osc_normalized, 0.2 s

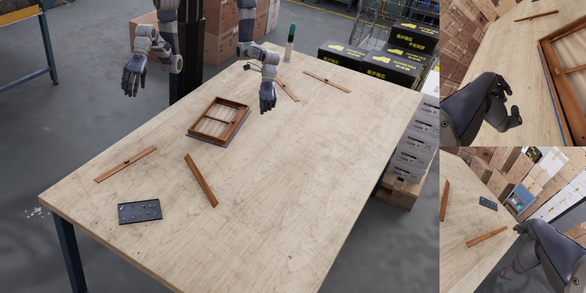R 346 -464 222, 18 -17 -97, 72 -65 24, 96, tips 15 -12 123, 21 106 124, 4 106 125, -13 107 122, -28 104 102. L 518 48 74, 1 -1 -100, -83 56 -1, 13, tips 17 -27 107, 17 -67 107, 6 -43 74, -10 -40 66, -21 -39 60. Base. Camera 1734 -992 1115, -65 44 -62, 52 85 7

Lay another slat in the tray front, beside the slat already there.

[0.000, -0.003, -0.001, 0.000, 0.000, 0.000, -1.00, 0.000, 0.000, 0.000, 0.000, 0.000, 0.000, 0.000, 0.000, 0.000, 0.000, 0.000, 0.000, 0.000, 0.000, 0.000, 0.000, -0.002, 0.000, 0.000, 0.000, 0.000, 0.72, 0.000, 0.000, 0.000, 0.000, 0.000, 0.000, 0.000, 0.000, 0.000, 0.000, 0.000, 0.000, 0.000, 0.000, 0.000, 0.093, -0.115, 0.191]
